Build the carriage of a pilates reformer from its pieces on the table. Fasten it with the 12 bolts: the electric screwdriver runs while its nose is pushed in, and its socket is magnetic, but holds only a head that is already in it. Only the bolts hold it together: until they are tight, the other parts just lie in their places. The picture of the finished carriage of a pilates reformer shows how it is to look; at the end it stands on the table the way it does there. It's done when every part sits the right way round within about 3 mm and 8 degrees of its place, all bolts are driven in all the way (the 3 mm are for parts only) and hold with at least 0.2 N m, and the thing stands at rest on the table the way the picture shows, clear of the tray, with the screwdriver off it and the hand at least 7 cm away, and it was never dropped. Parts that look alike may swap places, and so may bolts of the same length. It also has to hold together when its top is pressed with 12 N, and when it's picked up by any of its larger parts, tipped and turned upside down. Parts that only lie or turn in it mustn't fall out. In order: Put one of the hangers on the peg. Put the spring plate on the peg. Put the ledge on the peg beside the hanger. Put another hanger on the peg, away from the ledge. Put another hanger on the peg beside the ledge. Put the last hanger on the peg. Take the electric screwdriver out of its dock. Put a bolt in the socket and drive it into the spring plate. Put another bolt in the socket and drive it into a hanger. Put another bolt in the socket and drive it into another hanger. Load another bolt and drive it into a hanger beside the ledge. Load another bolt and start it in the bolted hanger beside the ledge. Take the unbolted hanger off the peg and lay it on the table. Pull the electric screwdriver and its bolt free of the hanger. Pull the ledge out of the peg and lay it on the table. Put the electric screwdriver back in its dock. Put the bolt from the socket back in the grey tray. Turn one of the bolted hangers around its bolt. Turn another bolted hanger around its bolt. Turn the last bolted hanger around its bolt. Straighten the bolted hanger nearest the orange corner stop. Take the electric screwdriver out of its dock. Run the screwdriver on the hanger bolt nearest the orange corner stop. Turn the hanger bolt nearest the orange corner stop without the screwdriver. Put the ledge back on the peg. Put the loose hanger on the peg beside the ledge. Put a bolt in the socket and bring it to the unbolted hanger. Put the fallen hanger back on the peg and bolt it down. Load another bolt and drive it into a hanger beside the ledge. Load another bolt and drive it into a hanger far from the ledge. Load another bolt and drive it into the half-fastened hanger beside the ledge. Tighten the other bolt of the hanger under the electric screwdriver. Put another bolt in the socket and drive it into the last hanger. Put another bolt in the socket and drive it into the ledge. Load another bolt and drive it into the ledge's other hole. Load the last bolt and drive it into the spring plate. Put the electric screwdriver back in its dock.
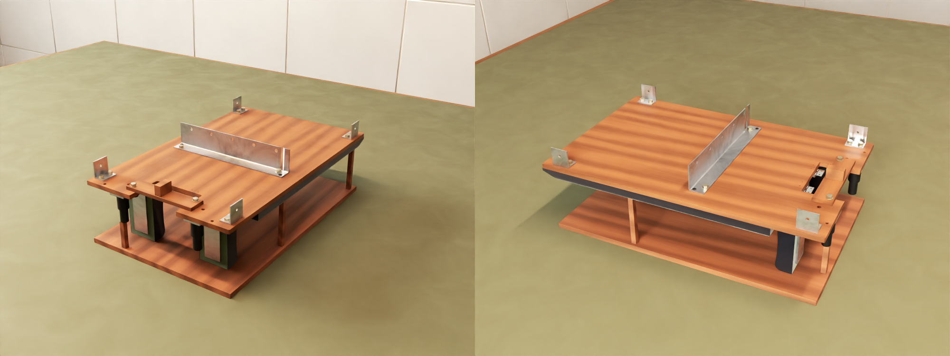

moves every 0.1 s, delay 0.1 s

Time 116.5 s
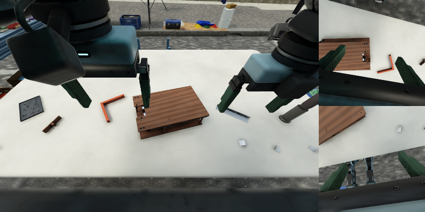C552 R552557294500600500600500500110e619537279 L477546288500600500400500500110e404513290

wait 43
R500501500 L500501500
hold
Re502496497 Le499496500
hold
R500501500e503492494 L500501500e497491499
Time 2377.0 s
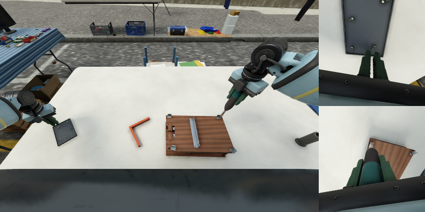C552 R581596334501600500544499410033e626557274 L349644332501600500415501447007e365565260

R500506499
R500500500
hold
hold
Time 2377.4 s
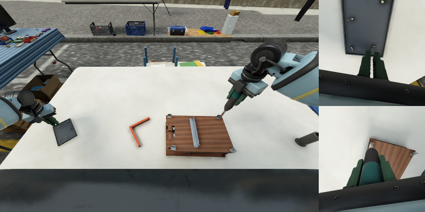C552 R581596334501600500544500410033e626557274 L349644332501600500415501447007e365565261

R500502500
hold
hold
hold
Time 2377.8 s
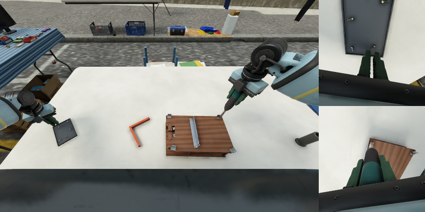C552 R581596334501600500543499410033e626557274 L349644332501600500415501447007e365565260

hold
R500499500
R501496499
R500496499
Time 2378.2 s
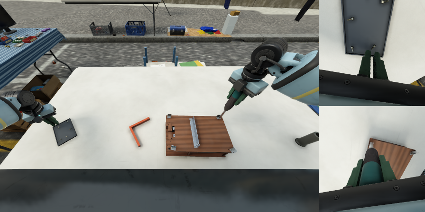C552 R581596334501600500544500410033e626557274 L349644332501600500415501447007e365565260

hold
R500496500
hold
hold
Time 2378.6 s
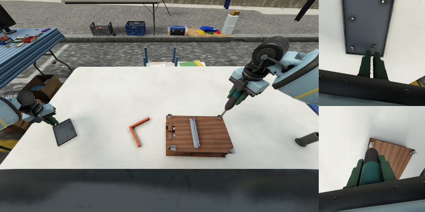C552 R581595334501600500544500410033e626557274 L349644332501600500415501447007e365565260

hold
hold
hold
hold
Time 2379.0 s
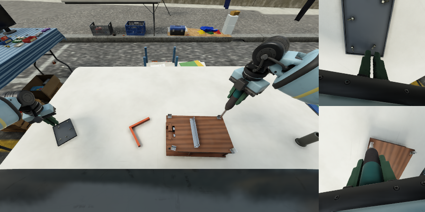C552 R581595334501600500544499410033e626557274 L349644332501600500415501447007e365565260

hold
hold
hold
hold
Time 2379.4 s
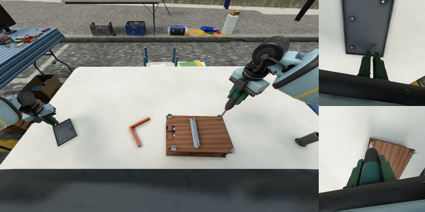C552 R581595334501600500544499410033e626557274 L349644332501600500415501447007e365565260

hold
hold
hold
hold
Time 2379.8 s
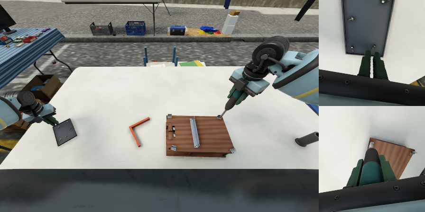C552 R581595334501600500544499410033e626557274 L349644332501600500415501447007e365565260

hold
hold
hold
hold
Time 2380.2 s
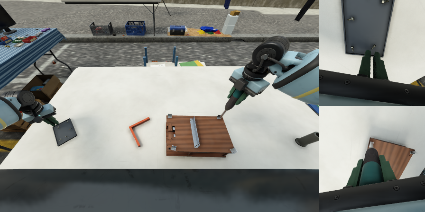C552 R581595334501600500544499410033e626557274 L349644332501600500415501447007e365565260

hold
hold
hold
hold
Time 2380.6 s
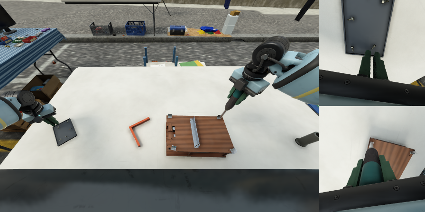C552 R581595334501600500544499410033e626557274 L349644332501600500415501447007e365565260

hold
hold
hold
hold
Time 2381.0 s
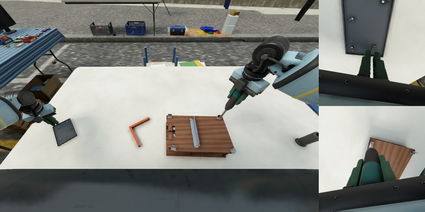C552 R581595334501600500544499410033e626557274 L349644332501600500415501447007e365565260

hold
hold
hold
hold
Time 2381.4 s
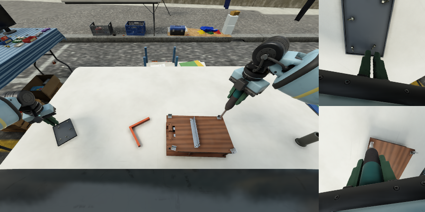C552 R581595334501600500544499410033e626557274 L349644332501600500415501447007e365565260

hold
hold
hold
hold
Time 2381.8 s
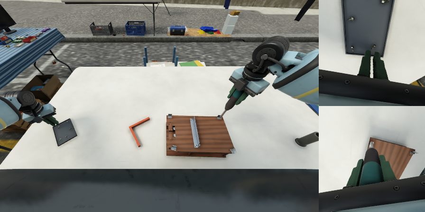C552 R581595334501600500544499410033e626557274 L349644332501600500415501447007e365565260

hold
hold
hold
hold
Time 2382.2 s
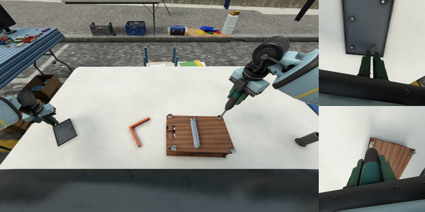C552 R581595334501600500544499410033e626557274 L349644332501600500415501447007e365565260

hold
hold
hold
hold
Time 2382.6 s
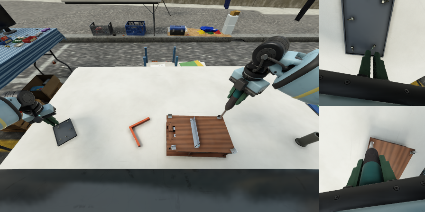C552 R581595334501600500544499410033e626557274 L349644332501600500415501447007e365565260

hold
hold
hold
hold
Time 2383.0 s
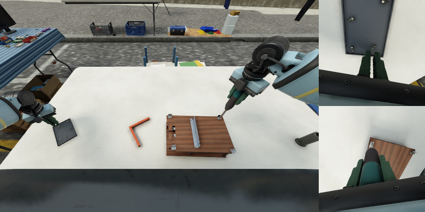C552 R581595334501600500544499410033e626557274 L349644332501600500415501447007e365565260

hold
hold
hold
hold
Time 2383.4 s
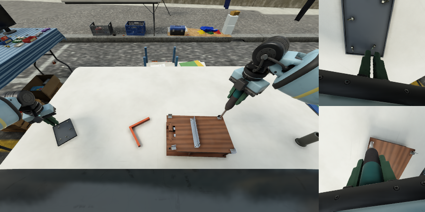C552 R581595334501600500544499410033e626557274 L349644332501600500415501447007e365565260

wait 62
R500498500
R499496500
R498495500
R497496499
R496498499
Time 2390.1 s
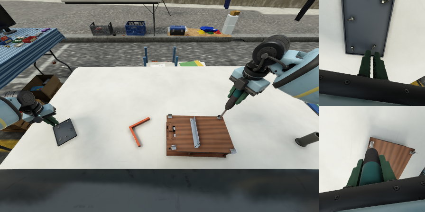C552 R581594334501600500543499410033e626556274 L349644332501600500415501447007e365565260

R495499500
R496499500
R497500500
R498501500
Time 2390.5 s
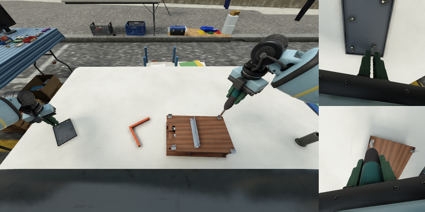C552 R579593334501600500543499410033e625557275 L349644332501600500415501447007e365565260

R499502500
R500502500
R500502500
R500502500
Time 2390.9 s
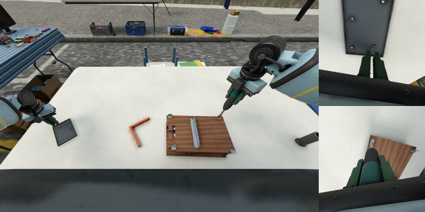C552 R579595334501600500543499410033e625557275 L349644332501600500415501447007e365565260

R500499500
hold
hold
hold
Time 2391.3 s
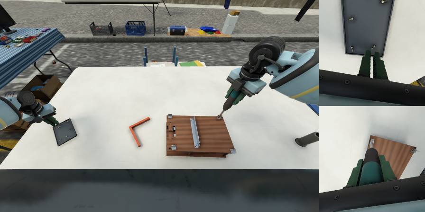C552 R579595334501600500544499410033e625557275 L349644332501600500415501447007e365565260

hold
hold
hold
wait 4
R500501500
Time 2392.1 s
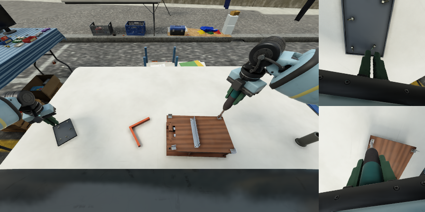C552 R579595334501600500544499410033e625557275 L349644332501600500415501447007e365565260

R500504499
R500505499
hold
R500502500500500500500
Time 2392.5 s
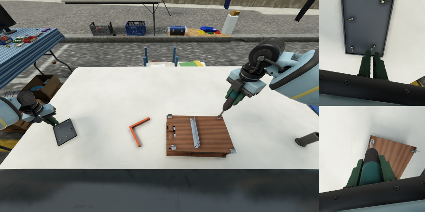C552 R579596334501600500543500410033e625558275 L349644332501600500415501447007e365565260

R500499500
R500498500
hold
hold
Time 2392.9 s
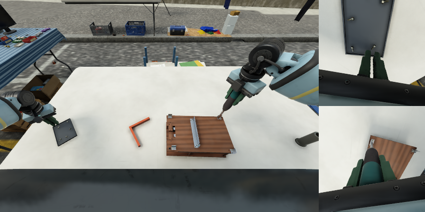C552 R579595333501600500544500410033e625557275 L349644332501600500415501447007e365565260

hold
hold
hold
hold
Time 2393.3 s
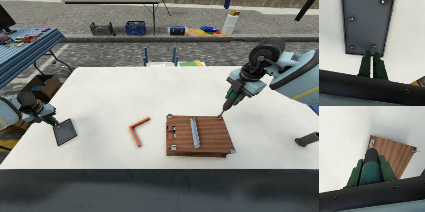C552 R579595333501600500544500410033e625557275 L349644332501600500415501447007e365565260

hold
hold
hold
hold
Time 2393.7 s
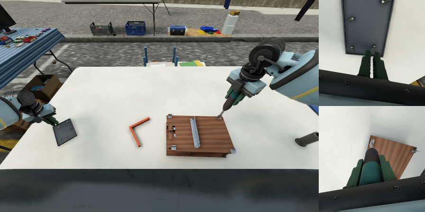C552 R579595333501600500543500410033e625557275 L349644332501600500415501447007e365565260

hold
hold
hold
hold
